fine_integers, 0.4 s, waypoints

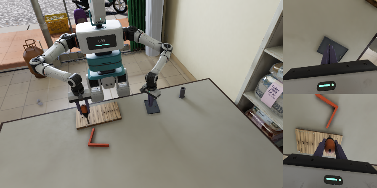R 525 -193 903, 0 0 -100, 3 -100 0, 37. L 495 261 816, -5 -1 -100, -83 -55 5, 2. Base. Camera 1398 -36 1761, -73 18 -66, 26 97 -2
52488,-19252,90331,31408,542,-19,3750,49530,26104,81645,27370,-14771,-698,162,0,0,0

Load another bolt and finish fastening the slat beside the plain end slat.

52496,-19349,89745,31408,551,-55,2754,49407,17657,82359,24489,-15378,1332,0,1,-2,0
